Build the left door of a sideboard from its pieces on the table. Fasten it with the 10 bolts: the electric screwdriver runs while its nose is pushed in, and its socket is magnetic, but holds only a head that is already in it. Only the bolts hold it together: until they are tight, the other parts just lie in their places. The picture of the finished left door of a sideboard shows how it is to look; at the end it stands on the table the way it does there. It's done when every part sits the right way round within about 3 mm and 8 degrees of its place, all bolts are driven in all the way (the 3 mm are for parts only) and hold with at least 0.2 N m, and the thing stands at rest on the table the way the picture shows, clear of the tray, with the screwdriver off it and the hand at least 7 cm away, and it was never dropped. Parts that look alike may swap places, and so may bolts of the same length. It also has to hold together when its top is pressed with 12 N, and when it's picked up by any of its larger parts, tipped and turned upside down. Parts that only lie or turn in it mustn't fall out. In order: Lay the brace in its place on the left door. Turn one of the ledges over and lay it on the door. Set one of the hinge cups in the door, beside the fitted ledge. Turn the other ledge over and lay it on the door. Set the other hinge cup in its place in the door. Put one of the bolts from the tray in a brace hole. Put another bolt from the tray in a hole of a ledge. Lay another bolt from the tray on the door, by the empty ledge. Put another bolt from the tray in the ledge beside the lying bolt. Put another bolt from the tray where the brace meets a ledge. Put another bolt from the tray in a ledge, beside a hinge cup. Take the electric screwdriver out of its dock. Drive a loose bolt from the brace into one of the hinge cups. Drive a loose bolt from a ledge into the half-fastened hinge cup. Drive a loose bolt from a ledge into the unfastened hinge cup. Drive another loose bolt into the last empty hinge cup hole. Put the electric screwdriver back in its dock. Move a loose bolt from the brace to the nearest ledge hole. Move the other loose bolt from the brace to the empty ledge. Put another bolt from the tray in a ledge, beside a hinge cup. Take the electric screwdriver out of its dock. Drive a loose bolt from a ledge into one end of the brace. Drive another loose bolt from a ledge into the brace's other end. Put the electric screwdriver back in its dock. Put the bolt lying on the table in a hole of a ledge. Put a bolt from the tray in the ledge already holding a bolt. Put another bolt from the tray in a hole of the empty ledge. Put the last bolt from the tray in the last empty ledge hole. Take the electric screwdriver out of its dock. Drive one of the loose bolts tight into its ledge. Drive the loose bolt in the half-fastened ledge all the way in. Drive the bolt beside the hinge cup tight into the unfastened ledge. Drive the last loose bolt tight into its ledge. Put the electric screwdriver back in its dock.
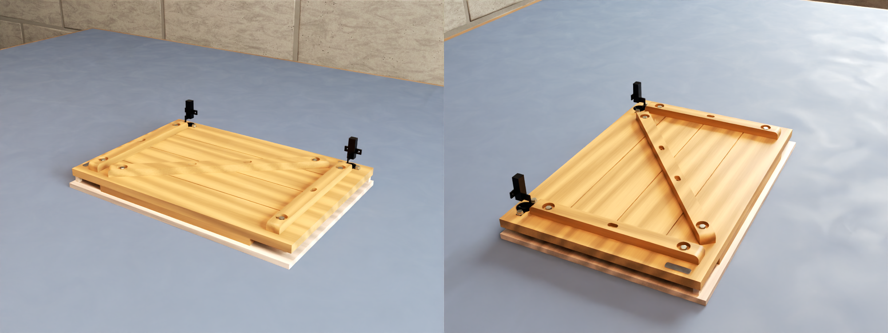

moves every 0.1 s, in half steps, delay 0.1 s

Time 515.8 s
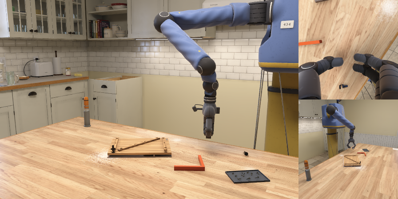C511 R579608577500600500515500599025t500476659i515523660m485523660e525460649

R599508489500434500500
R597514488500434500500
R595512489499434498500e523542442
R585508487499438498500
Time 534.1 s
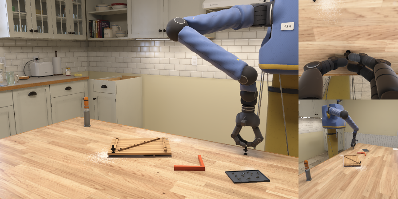C511 R620615564504600507421499561000t500487658i515509660m485508660e539472608

R500502500504500498500
hold
R503500501
hold
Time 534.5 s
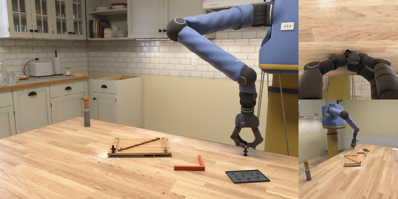C511 R620616564506599509421499561000t500488658i515508659m485508660e539473608

hold
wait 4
Ri500501501
Rt500499500i500502501m500502500
Rt500498501i500504501m500504501
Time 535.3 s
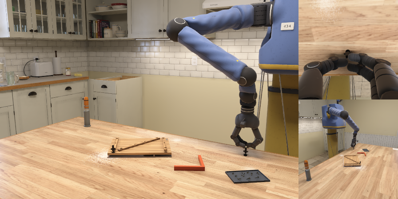C511 R620616564506599509421499561000t500488658i515508659m485508660e539473608

Ri500504501m500504501
Ri500504501
Rt500498501m500502500
Ri500501500
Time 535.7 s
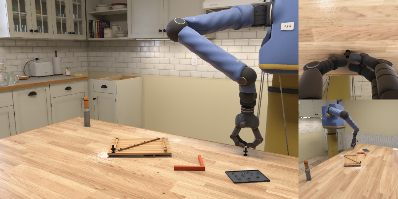C511 R620616564506599509421499561002t500487658i515512660m485512660e539473608

hold
R503490501
R505478502t500497502i500501500m500501500
R505470502t500493501i500506500m500506500e497478499
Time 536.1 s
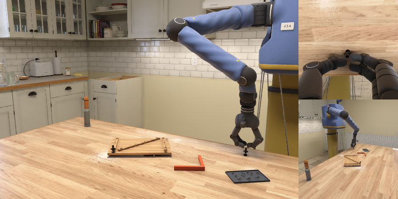C511 R620616564506599509421499561005t500486658i515513660m485513660e539472608

R505470502t500495500
R504478498i500504500
R502490499
hold
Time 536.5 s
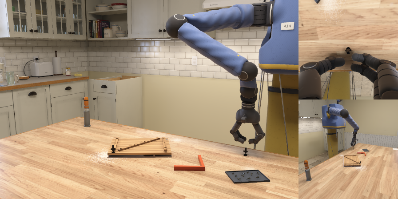C511 R620610564506599509421499561015t500480659i515518660m485518660e539468608

hold
hold
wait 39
R503494501
R503486501
